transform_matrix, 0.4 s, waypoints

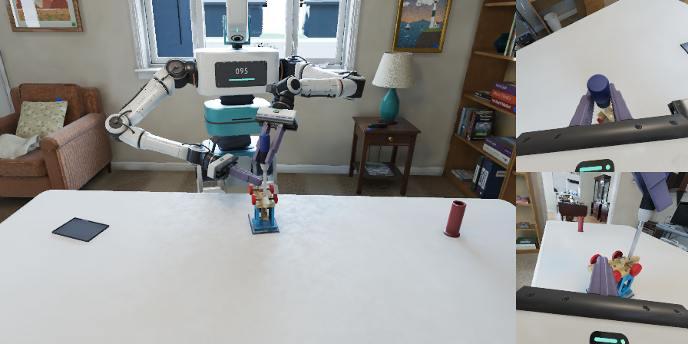R 463 -13 129, 64 74 -20, 75 -66 0, 0. L 571 -28 253, 52 -48 -71, -68 -73 -1, 30. Base. Camera 1511 -280 642, -89 22 -40, 24 97 0
right matrix: 0.127 0.754 0.644 0.463 0.153 -0.656 0.739 -0.013 0.980 0.005 -0.199 0.129; gripper: 0.000
left matrix: 0.511 -0.682 0.523 0.571 -0.487 -0.731 -0.478 -0.028 0.708 -0.011 -0.706 0.253; gripper: 0.030
base: 0.000 0.000 0.000

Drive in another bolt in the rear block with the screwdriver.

right matrix: 0.134 0.755 0.642 0.463 0.157 -0.656 0.738 -0.014 0.978 0.002 -0.206 0.126
left matrix: 0.515 -0.682 0.519 0.571 -0.486 -0.731 -0.478 -0.028 0.706 -0.006 -0.708 0.253; gripper: 0.000
